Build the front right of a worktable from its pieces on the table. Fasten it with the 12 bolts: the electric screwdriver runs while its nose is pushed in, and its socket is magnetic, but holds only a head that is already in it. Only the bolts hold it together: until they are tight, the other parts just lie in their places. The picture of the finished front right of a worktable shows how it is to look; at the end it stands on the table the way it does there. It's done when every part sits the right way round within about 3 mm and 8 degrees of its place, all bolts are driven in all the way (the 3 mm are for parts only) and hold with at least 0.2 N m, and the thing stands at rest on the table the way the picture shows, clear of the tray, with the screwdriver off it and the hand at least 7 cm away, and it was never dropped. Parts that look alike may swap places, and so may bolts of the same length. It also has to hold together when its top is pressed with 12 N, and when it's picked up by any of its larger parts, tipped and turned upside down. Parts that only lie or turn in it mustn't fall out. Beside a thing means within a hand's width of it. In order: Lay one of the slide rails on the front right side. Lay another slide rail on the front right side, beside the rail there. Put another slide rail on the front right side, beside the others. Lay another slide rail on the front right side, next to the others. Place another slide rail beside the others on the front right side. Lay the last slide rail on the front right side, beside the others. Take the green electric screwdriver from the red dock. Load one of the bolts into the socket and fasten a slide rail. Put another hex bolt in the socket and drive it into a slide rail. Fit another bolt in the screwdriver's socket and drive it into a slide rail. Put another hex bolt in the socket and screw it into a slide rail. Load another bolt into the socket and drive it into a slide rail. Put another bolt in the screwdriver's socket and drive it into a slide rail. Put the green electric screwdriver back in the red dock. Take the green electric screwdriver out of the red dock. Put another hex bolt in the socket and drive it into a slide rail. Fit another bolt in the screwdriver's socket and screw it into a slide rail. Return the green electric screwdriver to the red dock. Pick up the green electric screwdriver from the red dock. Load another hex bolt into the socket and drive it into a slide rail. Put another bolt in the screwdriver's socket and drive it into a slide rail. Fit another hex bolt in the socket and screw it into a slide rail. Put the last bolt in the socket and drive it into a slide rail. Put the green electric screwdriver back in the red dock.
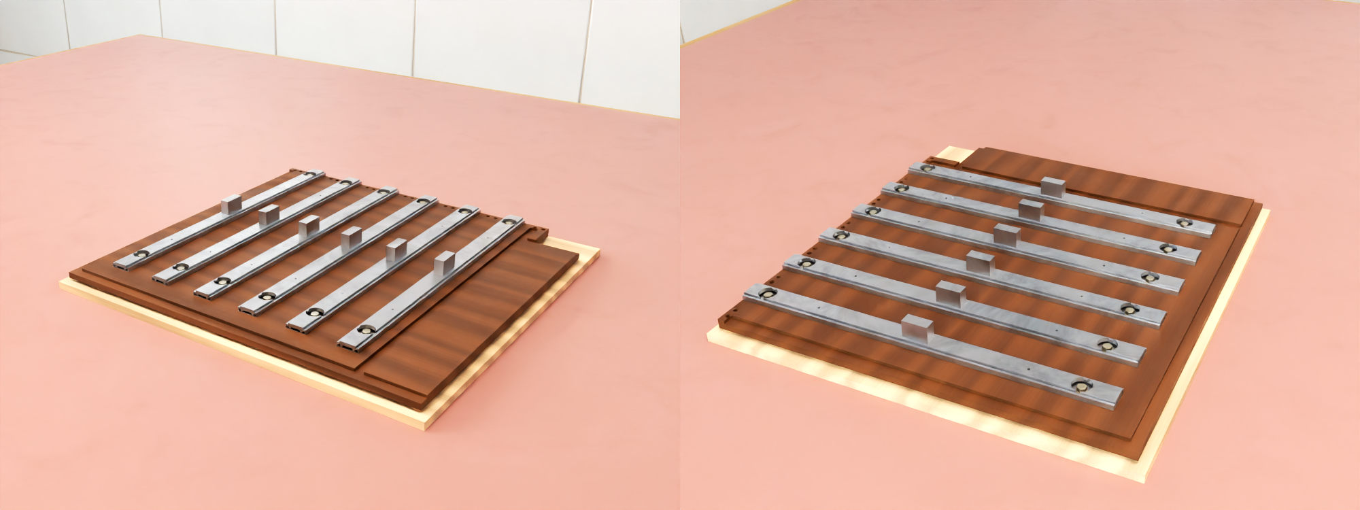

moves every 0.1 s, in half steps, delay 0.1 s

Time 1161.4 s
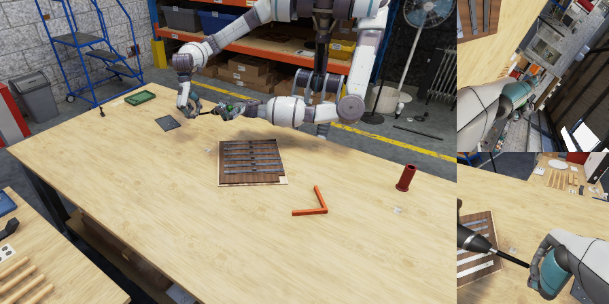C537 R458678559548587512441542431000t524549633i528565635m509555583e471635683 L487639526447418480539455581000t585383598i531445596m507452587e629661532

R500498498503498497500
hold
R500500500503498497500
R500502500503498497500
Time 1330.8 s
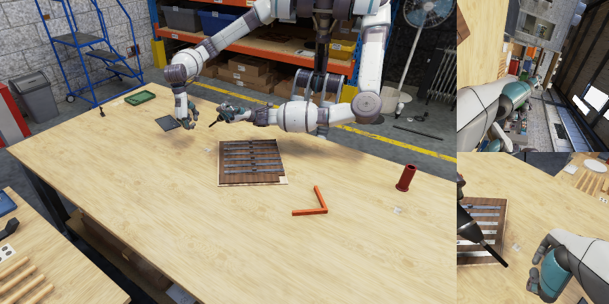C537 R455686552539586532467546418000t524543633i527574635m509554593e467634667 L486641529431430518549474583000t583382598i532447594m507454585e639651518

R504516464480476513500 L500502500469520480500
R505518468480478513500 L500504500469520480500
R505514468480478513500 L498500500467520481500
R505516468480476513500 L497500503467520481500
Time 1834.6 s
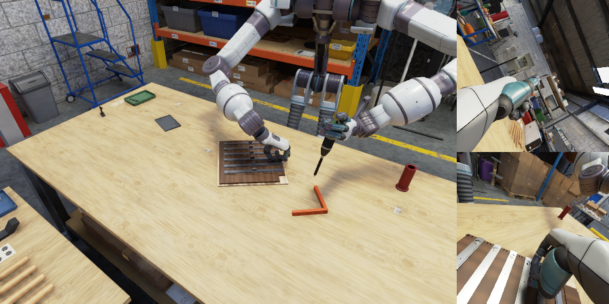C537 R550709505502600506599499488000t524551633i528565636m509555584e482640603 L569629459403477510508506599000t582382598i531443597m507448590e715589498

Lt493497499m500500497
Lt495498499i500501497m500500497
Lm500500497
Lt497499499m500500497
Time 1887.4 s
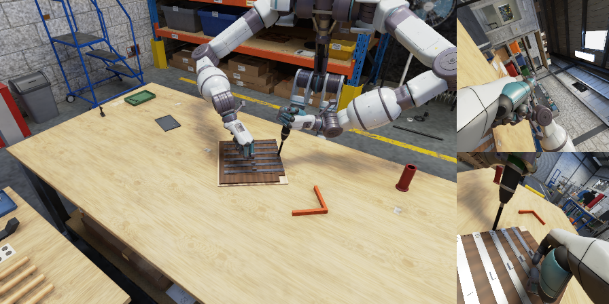C537 R512698501500600499555499416001t524543633i527574635m508554593e466633630 L545648516419478555556502583000t571377596i531454585m507457579e691600491

hold
hold
hold
hold
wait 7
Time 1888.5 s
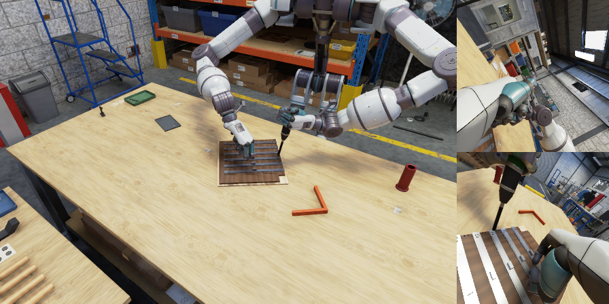C537 R512698501500600499555499416001t524543633i527574635m508554593e466633630 L545648516419478555556502583000t571377596i531454585m507457579e691600491

hold
hold
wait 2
L501500504498500500500
L499502504497500503500
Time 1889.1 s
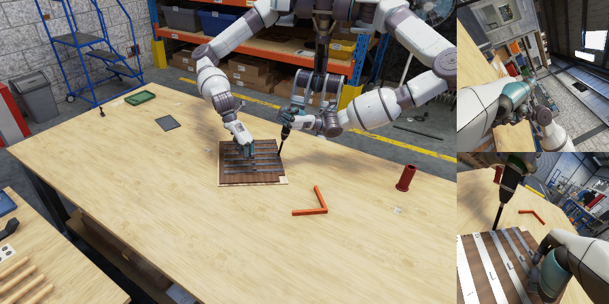C537 R512698501500600499555499416001t524543633i527574635m508554593e466633630 L545648516419478555556503583000t571377596i531454585m507457579e691600491

L499502504
L498504502
L500504500500498498500
L500504500500496498500e496502501
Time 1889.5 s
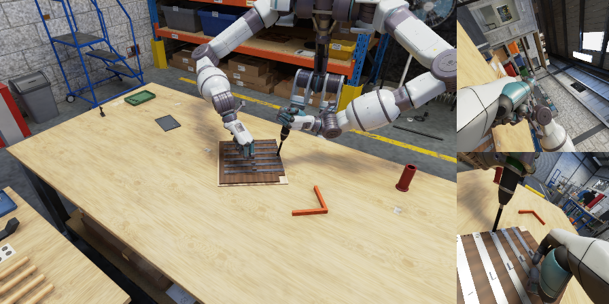C537 R512698501500600499555499416001t524543633i527574635m508554593e466633630 L544649517420477555556504583000t571377596i531454585m507457579e690602491

L500502500500494498500
L500502500
L500504498500496500500
L500502498498494500500
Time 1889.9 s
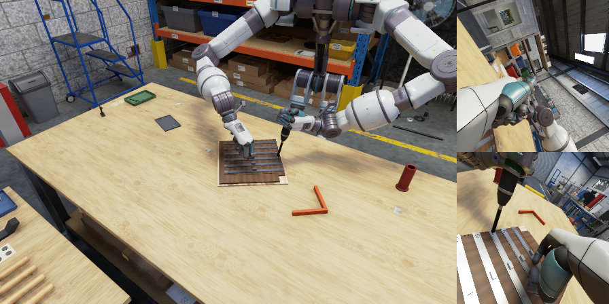C537 R512698501500600499555499416001t524543633i527574635m508554593e466633630 L544650516418477552553504585000t571377596i531454585m507457579e690602491

hold
L500500500500496498500
L500500500500494498500
hold
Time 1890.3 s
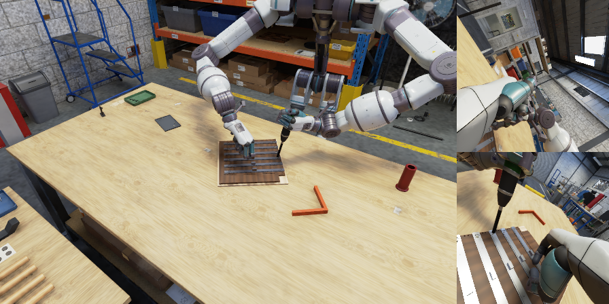C537 R512698501500600499555499416001t524543633i527574635m508554593e466633630 L544650516416477549550504587000t571377596i531454585m507457579e691604492

L500500502500496500500
L500502500500494500500m501498496
L500502500500494498500
hold
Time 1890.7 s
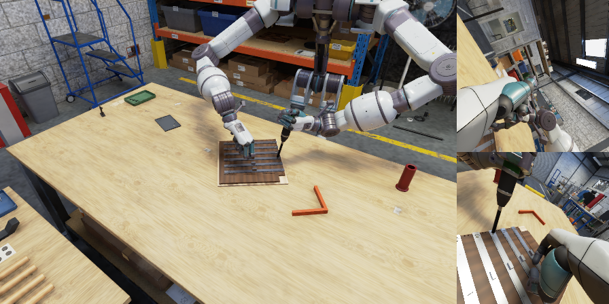C537 R512698501500600499555499416001t524543633i527574635m508554593e466633630 L544651516414477546546504589000t571377596i531454585m507457579e691606492

L500500500i501499496m500498496
hold
L500500500
Li500499496
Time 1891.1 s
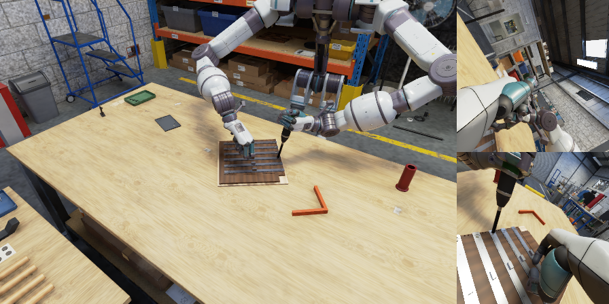C537 R512698501500600499555499416001t524543633i527574635m508554593e466633630 L544651516414477545546504589000t571377596i532454585m507458578e691606493

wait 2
Lm500498496
Li500499496
hold
L498500500
L498502500
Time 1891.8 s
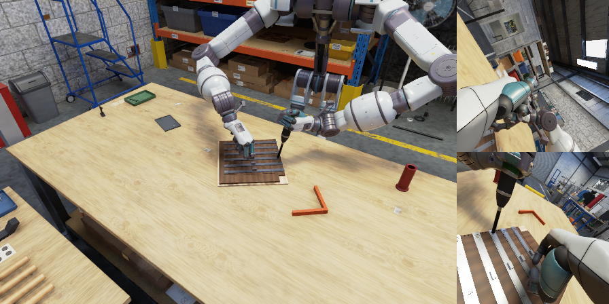C537 R512698501500600499555499416001t524543633i527574635m508554593e466633630 L544651516414476545546504589000t571377596i531455584m507458578e691606493

Lm501498496
L500502500
hold
Li500499496
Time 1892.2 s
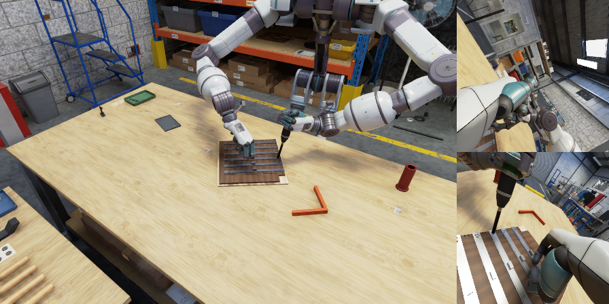C537 R512698501500600499555499416001t524543633i527574635m508554593e466633630 L544651516414477545546504589000t571377596i531455584m507458578e691607493

hold
hold
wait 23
L498502500
L496504501
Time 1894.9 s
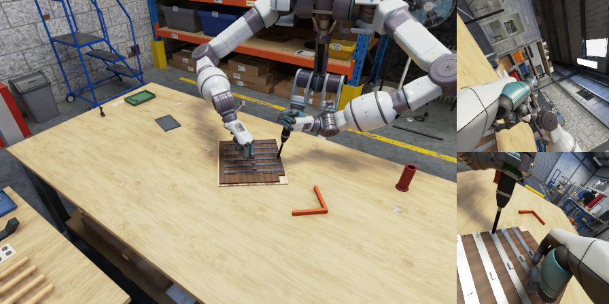C537 R512698501500600499555499416001t524543633i527574635m508554593e466633630 L544652516414477545546504589000t571377596i531455584m507458578e691606493

L496506501m500498496
L498506500
hold
L500504502i500499496
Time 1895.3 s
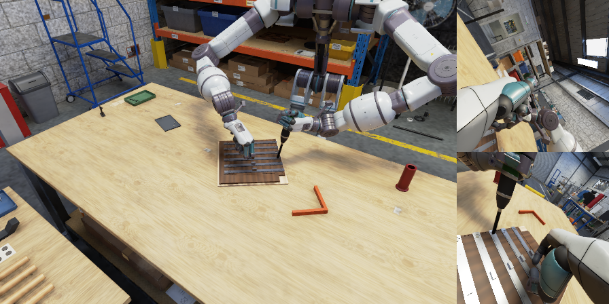C537 R512698501500600499555499416001t524543633i527574635m508554593e466633630 L543652516414478545546504589000t571377596i531455584m507458577e690607493

L500504500
hold
L500504500t503501501m500498496
Lt506502501
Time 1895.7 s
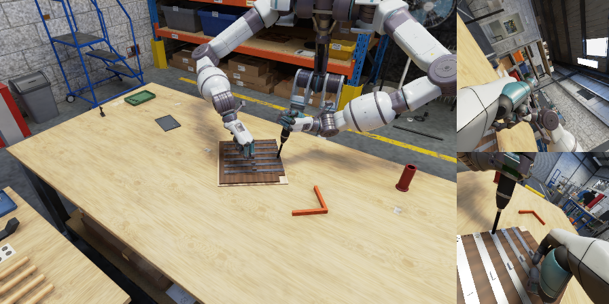C537 R512698501500600499555499416001t524543633i527574635m508554593e466633630 L543652516414478545546504589000t571377596i531456583m507459577e690607493

Lt509504502
L500504498t509504502
hold
L500502500i500499496
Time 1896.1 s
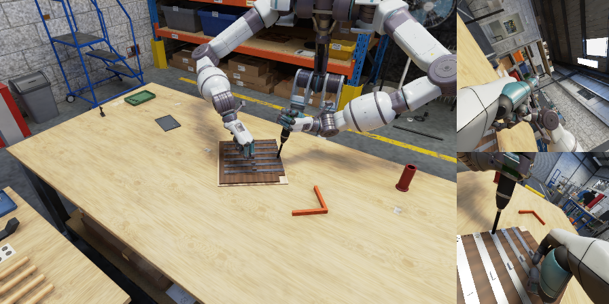C537 R512698501500600499555499416001t524543633i527574635m508554593e466633630 L543653516414478545546504589000t582381598i531456583m507459577e690607493

L502498500
L502496500
L502498500m500497496e496498499
L502498500
